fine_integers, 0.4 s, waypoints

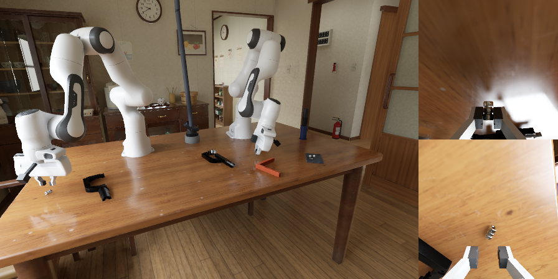R 377 -737 810, 0 0 -100, -41 -91 0, 26. L 421 231 791, -9 -26 -96, 95 -31 0, 13. Camera 1354 -440 1218, -88 37 -30, 39 92 -3
37693,-73662,81046,-30686,6646,9,2551,42117,23082,79145,24021,17360,-3403,1307

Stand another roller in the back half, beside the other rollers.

37713,-73628,81073,-30662,6541,4,2551,40367,14283,78748,23832,14352,-6833,30
